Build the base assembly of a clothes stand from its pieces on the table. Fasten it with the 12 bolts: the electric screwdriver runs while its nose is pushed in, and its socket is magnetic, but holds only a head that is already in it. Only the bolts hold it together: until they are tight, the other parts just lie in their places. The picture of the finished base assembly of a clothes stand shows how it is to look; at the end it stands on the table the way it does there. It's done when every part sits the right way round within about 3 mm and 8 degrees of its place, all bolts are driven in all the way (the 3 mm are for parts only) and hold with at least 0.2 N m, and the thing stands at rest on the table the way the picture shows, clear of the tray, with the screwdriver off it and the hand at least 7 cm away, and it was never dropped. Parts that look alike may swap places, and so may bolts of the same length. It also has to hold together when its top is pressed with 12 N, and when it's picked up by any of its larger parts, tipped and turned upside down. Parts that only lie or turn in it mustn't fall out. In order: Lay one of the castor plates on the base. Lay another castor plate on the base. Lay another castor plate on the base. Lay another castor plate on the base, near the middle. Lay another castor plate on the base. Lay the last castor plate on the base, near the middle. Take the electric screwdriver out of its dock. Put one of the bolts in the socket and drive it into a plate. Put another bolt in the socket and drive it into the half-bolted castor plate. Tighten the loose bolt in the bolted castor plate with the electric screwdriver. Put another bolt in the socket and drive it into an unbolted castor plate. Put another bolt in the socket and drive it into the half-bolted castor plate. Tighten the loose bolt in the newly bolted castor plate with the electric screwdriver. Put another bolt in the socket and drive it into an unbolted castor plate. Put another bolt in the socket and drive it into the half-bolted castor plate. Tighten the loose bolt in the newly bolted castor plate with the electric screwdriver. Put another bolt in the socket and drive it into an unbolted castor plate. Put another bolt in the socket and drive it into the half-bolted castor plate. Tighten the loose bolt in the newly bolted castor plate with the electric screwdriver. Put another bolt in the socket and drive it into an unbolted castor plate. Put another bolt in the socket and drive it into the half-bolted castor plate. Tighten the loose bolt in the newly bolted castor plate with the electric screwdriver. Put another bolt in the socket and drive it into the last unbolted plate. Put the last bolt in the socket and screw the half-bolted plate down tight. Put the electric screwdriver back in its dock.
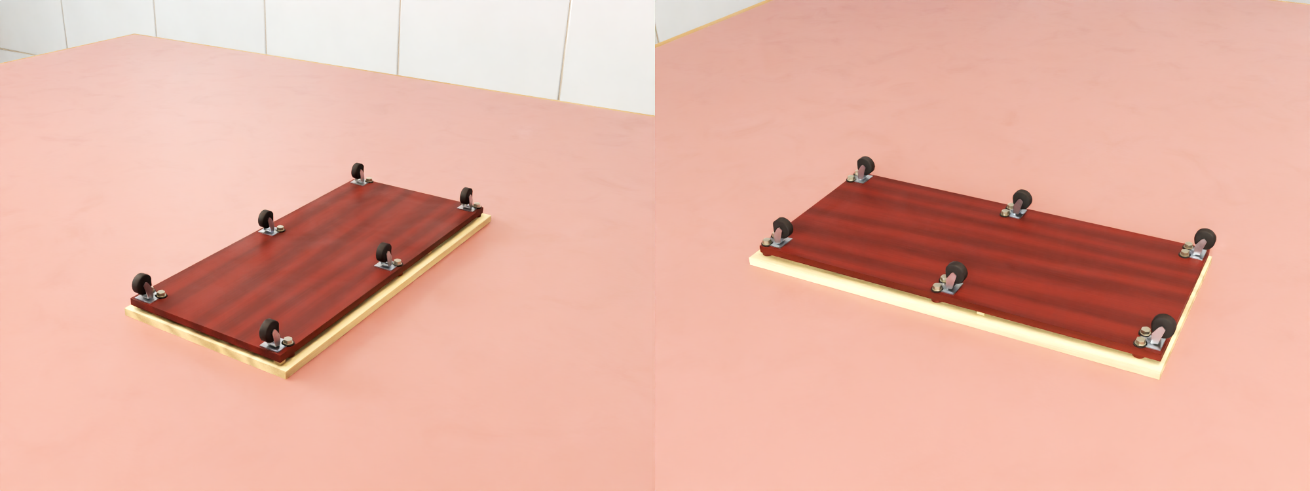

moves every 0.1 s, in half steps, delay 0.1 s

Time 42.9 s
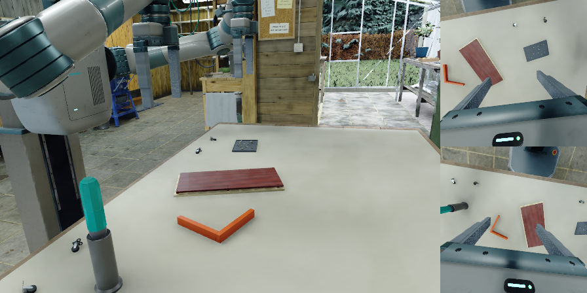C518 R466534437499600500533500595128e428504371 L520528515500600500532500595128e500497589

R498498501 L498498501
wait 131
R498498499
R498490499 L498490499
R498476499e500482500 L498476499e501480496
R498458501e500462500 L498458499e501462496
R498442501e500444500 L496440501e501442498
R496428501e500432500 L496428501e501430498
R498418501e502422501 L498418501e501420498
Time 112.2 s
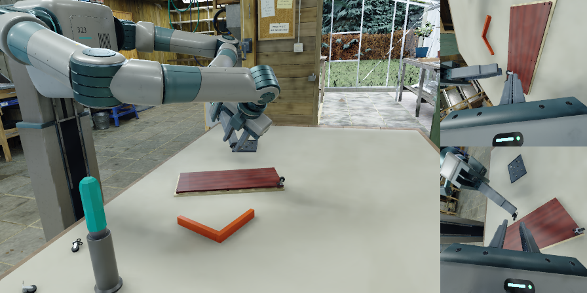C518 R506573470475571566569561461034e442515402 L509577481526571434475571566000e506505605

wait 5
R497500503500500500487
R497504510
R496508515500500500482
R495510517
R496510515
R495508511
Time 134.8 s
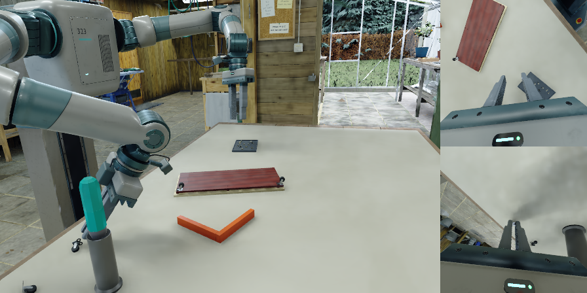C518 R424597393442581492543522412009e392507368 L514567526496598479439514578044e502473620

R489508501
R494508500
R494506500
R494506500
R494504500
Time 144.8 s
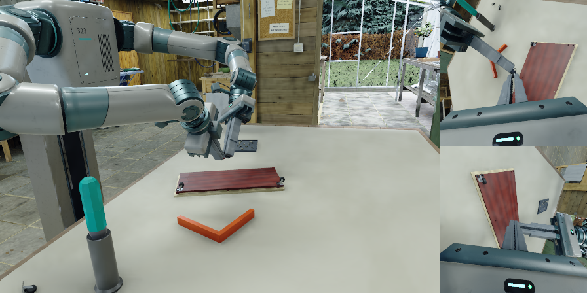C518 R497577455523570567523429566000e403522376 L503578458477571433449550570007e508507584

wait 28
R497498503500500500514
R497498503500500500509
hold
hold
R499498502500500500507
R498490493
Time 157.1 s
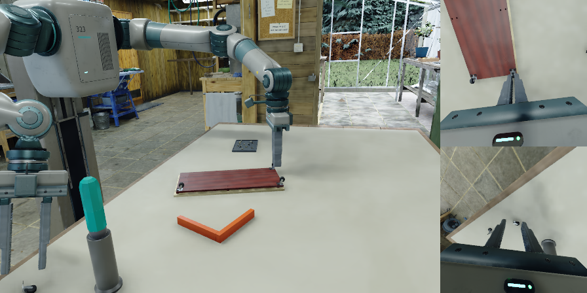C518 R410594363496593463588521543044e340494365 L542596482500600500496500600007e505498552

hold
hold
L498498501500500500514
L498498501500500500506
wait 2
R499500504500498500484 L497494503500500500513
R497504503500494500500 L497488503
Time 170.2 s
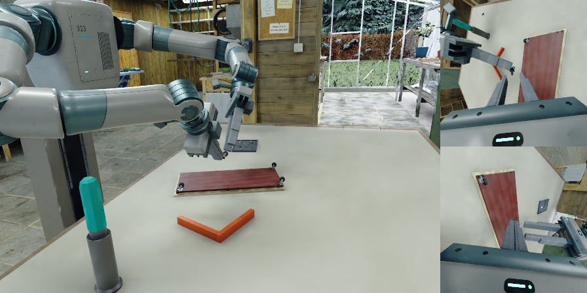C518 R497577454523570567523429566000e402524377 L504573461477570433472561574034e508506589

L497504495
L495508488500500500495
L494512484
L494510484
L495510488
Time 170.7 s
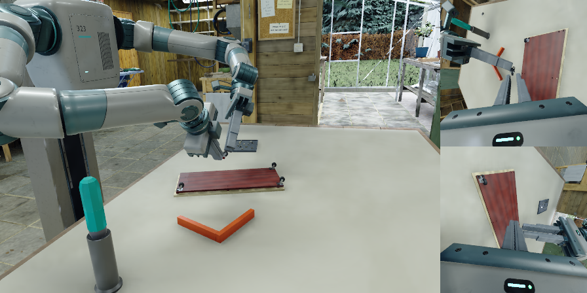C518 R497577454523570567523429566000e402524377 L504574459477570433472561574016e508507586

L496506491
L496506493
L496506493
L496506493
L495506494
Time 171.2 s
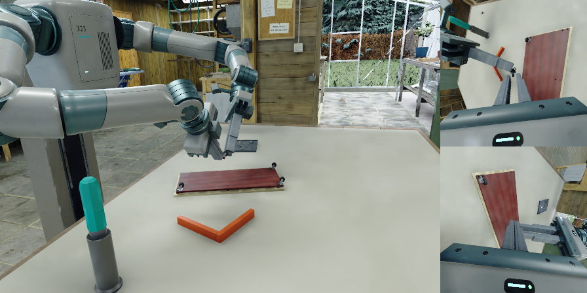C518 R497577454523570567523429566000e402524377 L504576457477571433472561574016e507509584

hold
hold
hold
L498498501500500500484
hold
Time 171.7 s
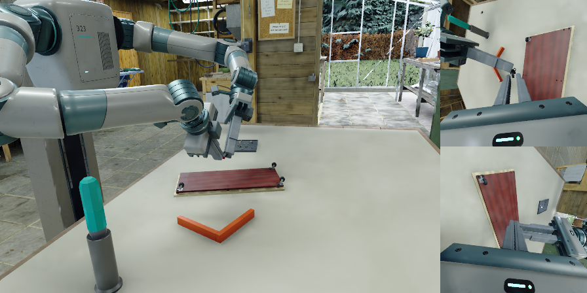C518 R497577454523570567523429566000e402524377 L503577456477571433472561574011e507509583

hold
hold
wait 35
R499498502500500500514
R499498502500500500509
hold
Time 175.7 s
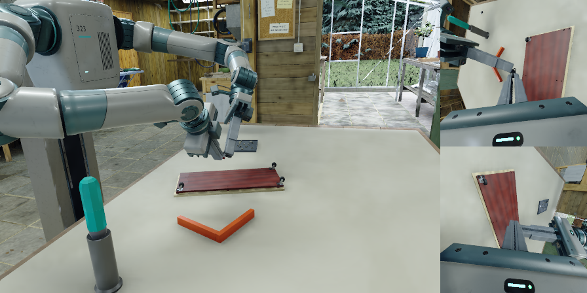C518 R497577454523570567523429566013e402524377 L503577456477571433472561574007e507509583

hold
R496494499500500500507
R492482485
R486468469500502500507 L500496506501500498500
R472458452499504502500 L503490518506500495500
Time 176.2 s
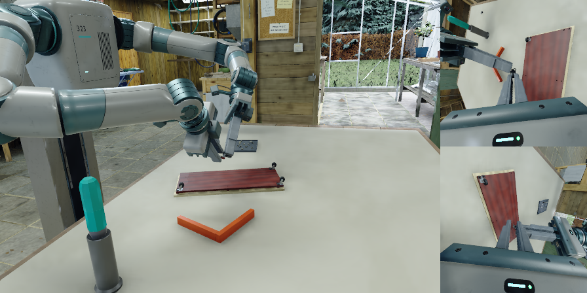C518 R496575452523570567523429566023e401523376 L503577456477571433472561574007e507509583

R455458439498508506500 L507490533515502490500
R433476430498516514500 L508502552539508480500e513418468
R413492420496526520504 L511518570560512472500
R401504413497532524500e397456461 L513530583579516465500
R394510406497536526500 L517532590586516463500
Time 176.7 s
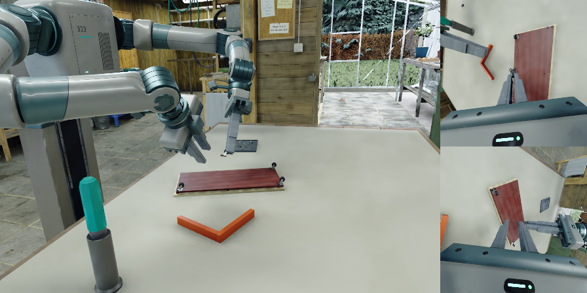C518 R484571438525573563538433564027e386516369 L505579466484588455483543589007e509495577

R394512406497536526500 L520532589585516465500
R393516410497538526500 L519532578574514469500
R394514413497538524500 L513540556552510478500
R394514413497538524504 L505544533
R392512412499538525500 L502540515
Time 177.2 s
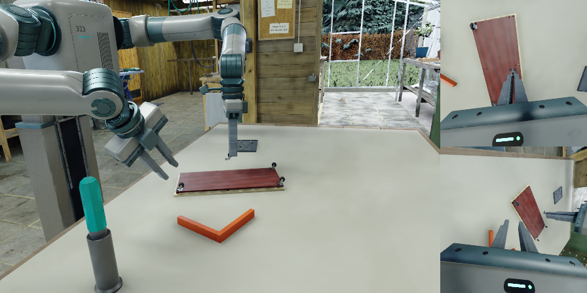C518 R463574420527579555563442552031e363506364 L507587479499600498496502600007e507484558

R391512410498540522500 L500532508
R390514407498540522500 L499526504
R388514405498542520503 L497520503
R391516403498542520500 L498514501
R397514403498542520500
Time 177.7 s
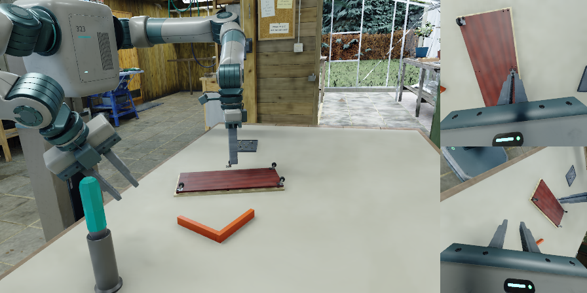C518 R444577403529583547581452534034e345496364 L507592479500600500496500600007e507487556

R404512399499542518500
R408508394499542518503
R412506389499544516500
R412506387497544516500e449460518
R417510384498544514500 Le498496493
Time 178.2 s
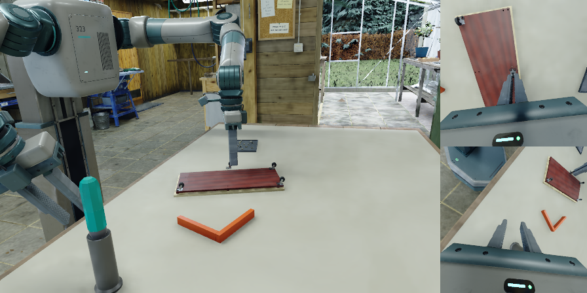C518 R424580379531587537593464506037e328482368 L507593479500600499496501600007e506488556

R422514381498544514500e467478513
R426512376499544512500
R428512375500546513504
R429508371499546512500
R430508369499546510504
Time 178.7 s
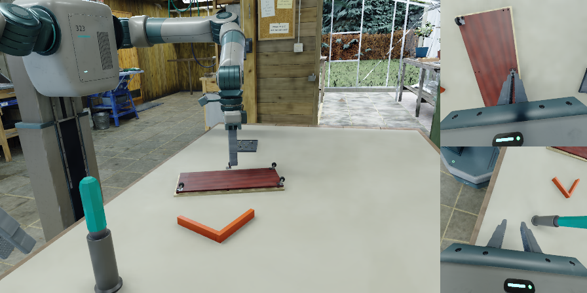C518 R410582355534590527593472477041e322477371 L507593479500600499496501600007e506487556

R430510369499546510500
R431512372500544508500
R435514379500542506500
R447520397498538506500
R470530433499526504500
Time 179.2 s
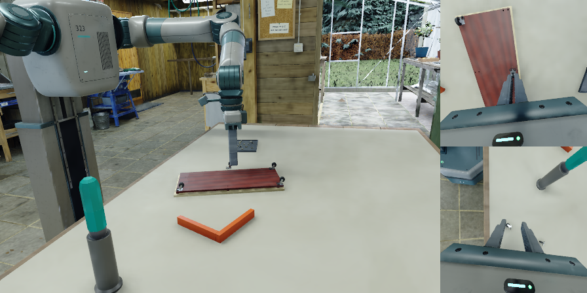C518 R397585330535592518584477450043e323478371 L507593479500600499496501600007e506487556

R493536467
R507534492
R510528501
R510522503498502499500
R507516504
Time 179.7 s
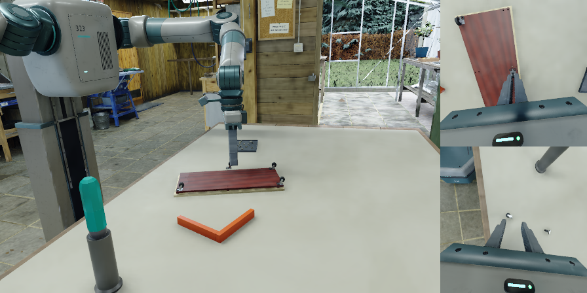C518 R397592326535592516581478445043e326481369 L507593479500600499496501600007e506487556

R505510506
hold
hold
hold
hold
hold
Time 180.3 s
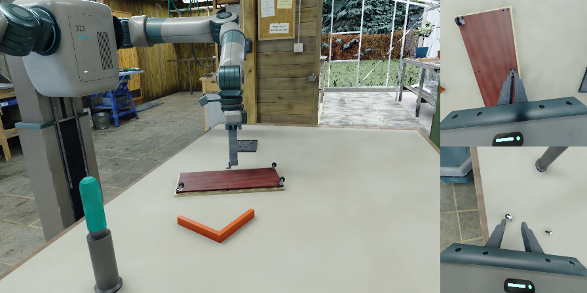C518 R398594326536592515580478445043e327482369 L507593479500600499496501600007e506487556

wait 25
L497500503
L494502505
L492506506
L491508508
L491508508
L492508506
L494506505
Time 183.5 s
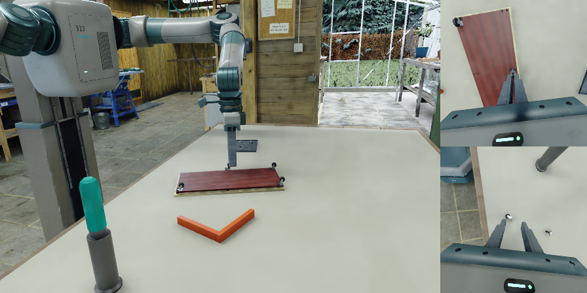C518 R398594326536592515580478445043e327482369 L506594480500600499496501600007e506488556

L497506503
hold
L499504502
L501504502
hold
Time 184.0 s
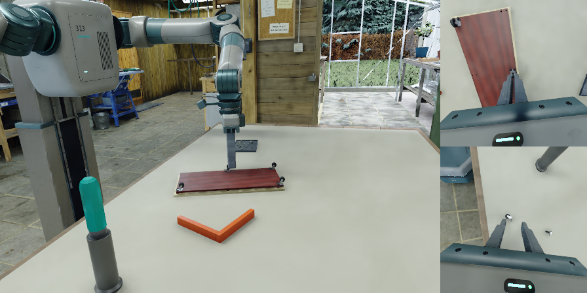C518 R398594326536592515580478445043e327482369 L506596480500600499496501600007e506489556

L501502502
L499502502
L499502502
L499504502
L499498502
hold
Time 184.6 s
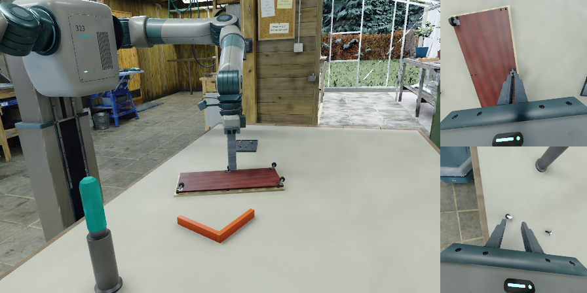C518 R398594326536592515580478445043e327482369 L506596480500600499496501600007e506490556

hold
hold
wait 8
L498498501500500500514
L498498501500500500506
R499498502500500500484 L498498501500500500505
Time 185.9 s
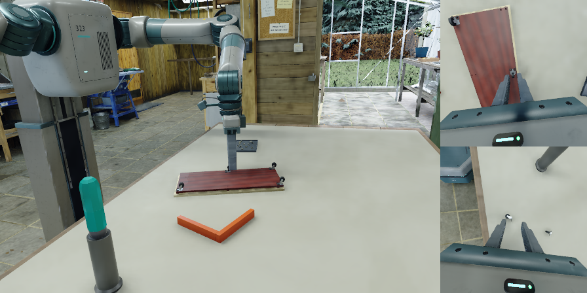C518 R398594326536592515580478445043e327482369 L506596480500600499496501600021e506489556

R499506504500496500500 L499492502
R496514505500492500485 L499484502500500500517
R495520509498490499500 L499478502
R495520509498488499500 L499476502
R497516510 L499482502
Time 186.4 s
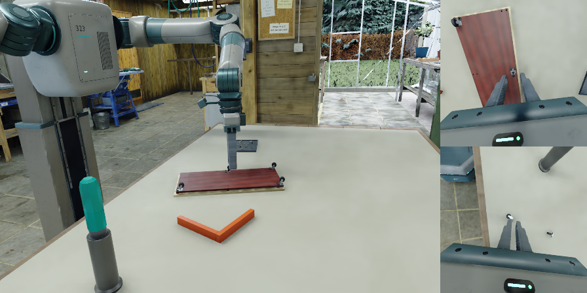C518 R397596327535592516583477449012e328484368 L506594480500600500496500600038e507488557

R498510508500494500500
R500508506
R501506504500498500503
R501506504500500500500
R501504502500500500495
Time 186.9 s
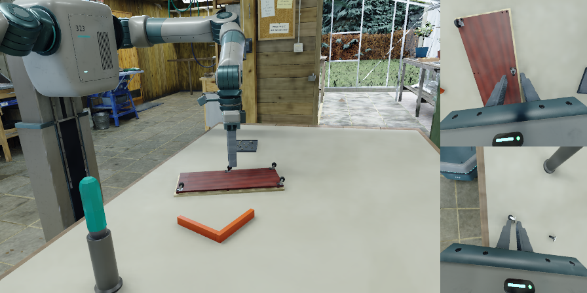C518 R398599328535592517584477451015e329485368 L506593480500600500496500600038e507487557

R501504502
R501504502
hold
hold
R499498502
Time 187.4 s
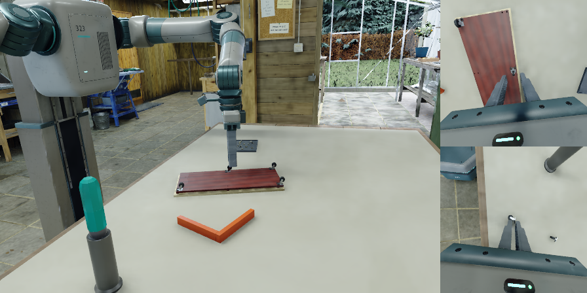C518 R398600328535592517584478451010e330486368 L506593480500600500496500600038e507487557

R499498502500500500490
hold
hold
hold
hold
hold
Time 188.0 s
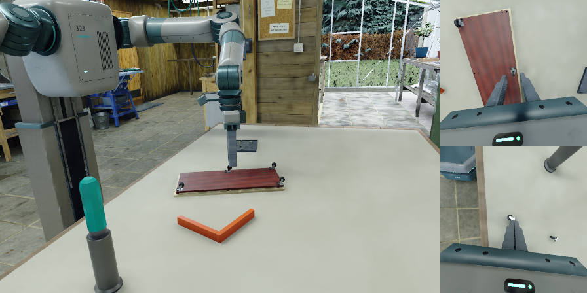C518 R398600327535592518584478451000e330486368 L506593480500600500496500600038e507487557

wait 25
R499490504 L499496502
R499470504 L499490502
R503448511500504500500 L499484502
R510432522504510501500 L499480504
R520432545507520504500 L497476503
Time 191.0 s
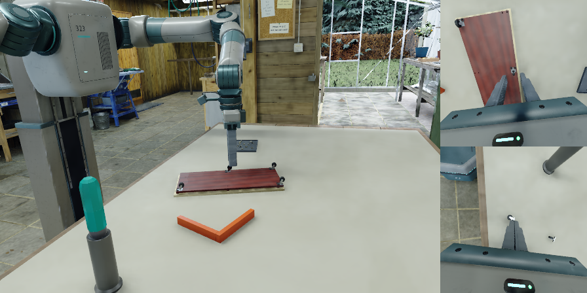C518 R398596328535592517584478450000e327483369 L507591480500600500496500600038e507486557

R536446575515534506500 L498474501498500501500
R548462599520546510500 L497472497496500501500
R554476616524554511500 L497470495493498502500
R556480623526556512500 L496468493491498504500
R557484627528556512500 L496466493486496504500
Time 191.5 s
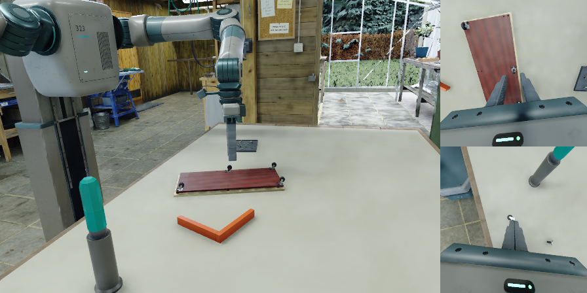C518 R405588342534592518571487431000e324477370 L506587480499600498496502600038e507484559

R558482629528554512500 L497466489484496506500
R559484632528552512500 L498464485479494508500
R562484631528550512500 L498462479474492511503
R566484632530548513500 L499462475471492512500
R571484627530546513500 L498460472469492512495
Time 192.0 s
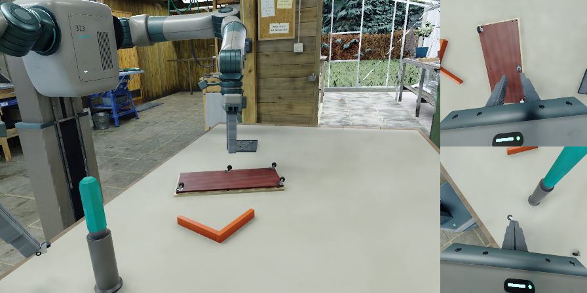C518 R418585369533591523539508408000e326477369 L506580476495599485492515599041e509483567

R579484623530544513500 L498460472469492512500
R585486615530540513500 L498460472469492512500
R589488609532536513500 L498460472469492514500
R594490605532532513500 L497462474471492514500
R599490602532528511500 L497460474471492514500e503522540
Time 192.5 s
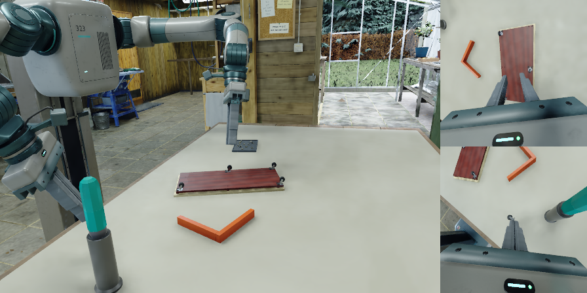C518 R434583392533589532511530405000e336489366 L506572470488593465484533593036e510487577

R602488601532526511500e591584487 L495464476471492512503
R602486599532522511500 L497468476474494511500
R603480597532518511500 L498474479478496510495
R603484597530514511500 L499488483483496508500
R602486599533512510500 L498498485
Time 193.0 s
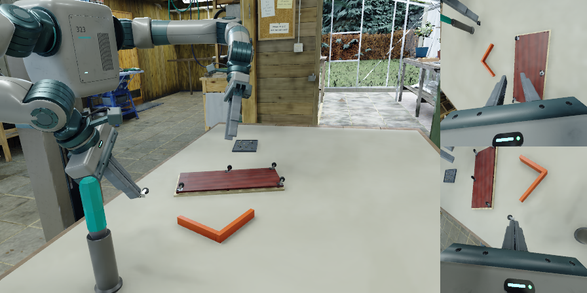C518 R454581411531583546493550414000e354505364 L505567465483584449477547585034e510490582

R602484601533510510500 L496506486493498504500
R604482601533508508500 L493512490
R604480601533506508500 L492514491
R606480602533504508500 L494512492
R604480601534502506500 L495510494
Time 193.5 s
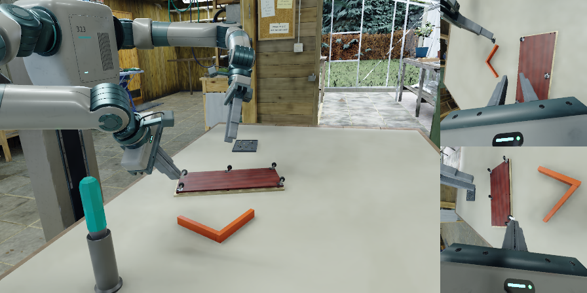C518 R474578430529573562484567428000e375518368 L505568463481582445475550583034e510493582

R599482598532500505500 L495508494
R588482592530500505500 L497506497
R572486581526500503500
R552496565518500501500 L498502499
R535506552 L497502497
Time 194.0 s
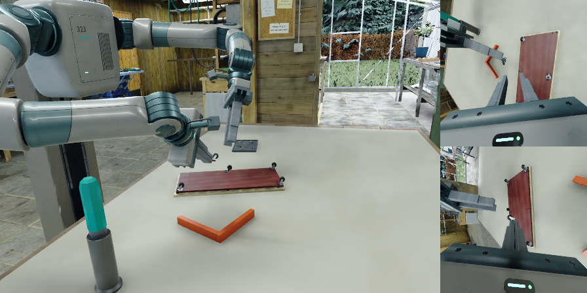C518 R492575448526560576481580443000e393529376 L505570461481582445475550583034e510494580

R522512540504502499500 L495502496
R512512531 L495504496
R507508519 L496504499
R501504511 L498504499
hold
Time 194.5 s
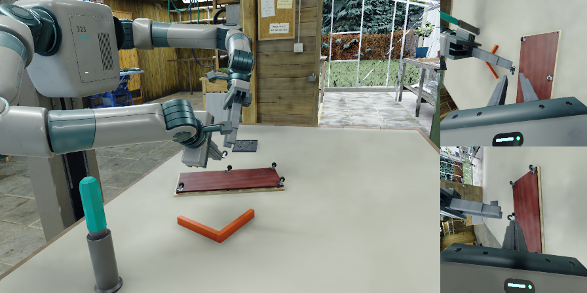C518 R496577454527557577481582446000e397531378 L504571460481582445475550583034e509495579

L499502502
hold
R499498502
hold
hold
hold
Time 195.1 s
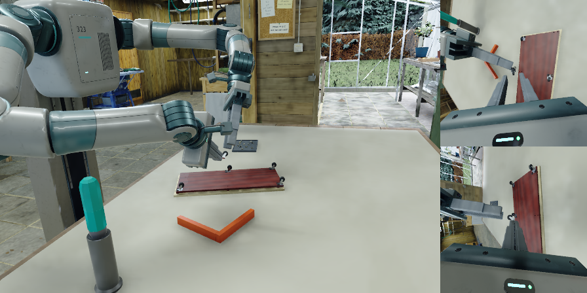C518 R496577454527557577481582446000e397532378 L504572460481582445475550583034e509495579

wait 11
L498498501500500500486
L496504499
L495512494500500500496
L496516491
L496516491
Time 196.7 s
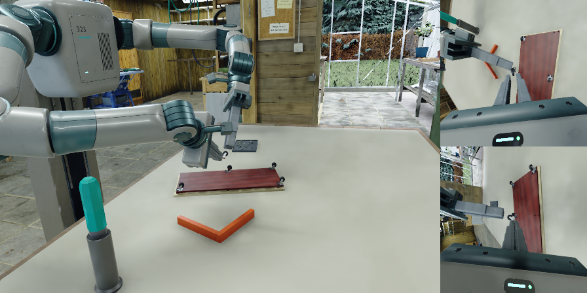C518 R496577454527558577481582446000e397532378 L504573459481582445475550583016e509496578

L496512493
L495510494
L495508494
L497508495
L497508495
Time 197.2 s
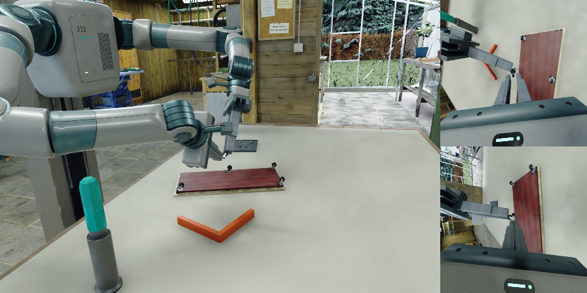C518 R496577454527558577481582446000e397532378 L503576458481582445475550583016e509498576

L497506497
hold
hold
L498498501
L498498501500500500484
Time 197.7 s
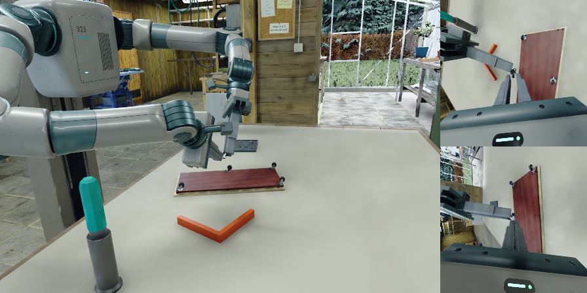C518 R496577454527558577481582446000e397532378 L503577457481582445475550583016e509498575

hold
hold
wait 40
R499498504500500500514
R499498504500500500509
hold
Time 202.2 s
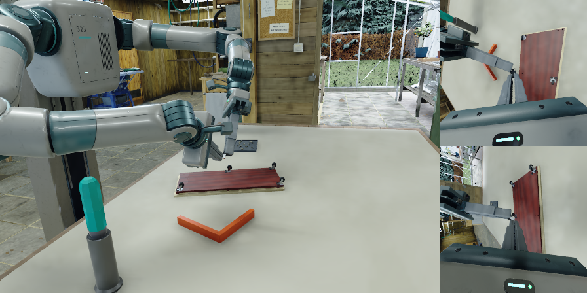C518 R496577454527558577481582446008e397532378 L503577457481582446475550583007e509498575

hold
R498496501500500500508
R493488488
R488478471500500500513
R483470451498500501500 L497490512502500499500
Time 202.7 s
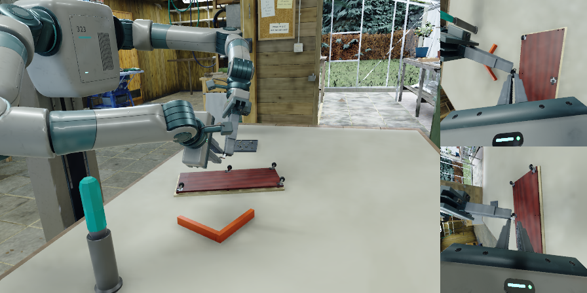C518 R496577454527557577481582446023e396531377 L503577457481582446475550583007e509498575

R482466434496502501500 L491484522506502495500
R485472410491508502500 L468488539517504490500
R490480385485514502504 L437502550532508484500
R494492365480518505500 L408514559544512479500
R495500353478520504500 L394520563553514476500
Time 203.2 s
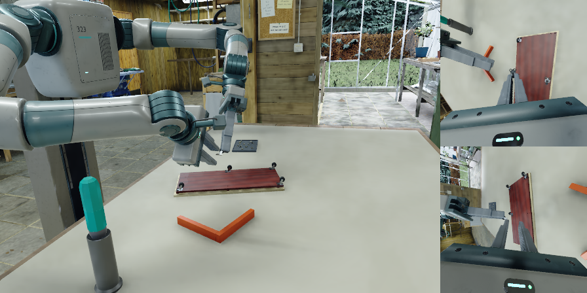C518 R493572440529561574478580443027e390526373 L499576461484586452478545587007e509493575

R498506349476522503500 L389524566557516475500
R500506350476522503500 L391524568559516476500e472434373
R501506352476524503500 L402528565552514478500
R501508352476522503504 L421532558543512481500
R497508353474522505500 L444542542531508488500
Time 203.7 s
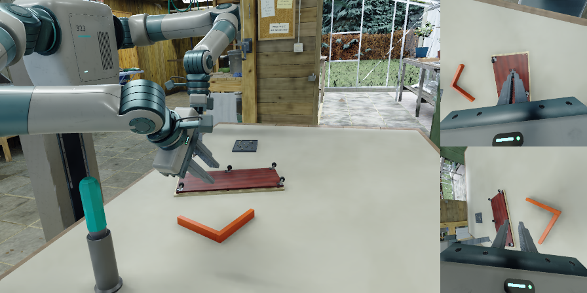C518 R493573408538572558466569436028e383516369 L477581474496599490493510599007e505478552

R497504353474522505500 L468546524
R496502349474522505500 L484542512
R495502344474520503500 L492532506
R495504344474520503500 L497524503
R494504344472520502503 L497520503
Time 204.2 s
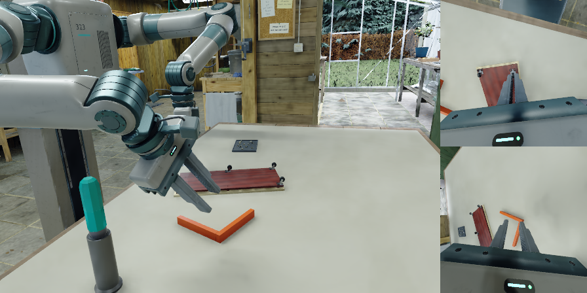C518 R493575378542582539455557431031e381511367 L471589478500600500496500600007e503482545

R490508349472518502500 L498514501
R487508352472518504500 L498508501
R470506360472518504500
R449506366470518504503
R420508381470518504500
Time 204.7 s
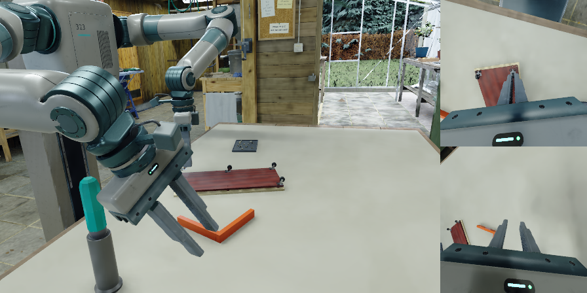C518 R491577348544588519446543428037e381509366 L471592478500600500496500600007e503483545

R397510397470516504500
R381514415470514504500
R373516428472514504503
R372518433472512504500
R370518437474512505500
